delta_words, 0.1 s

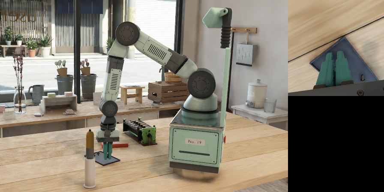R -144 591 1567, 0 100 0, -97 0 -25, 8. Camera 623, 1 20 98, 100 -3 0

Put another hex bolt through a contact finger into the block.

R left 1 up 25 away 21 cw 2 close 2
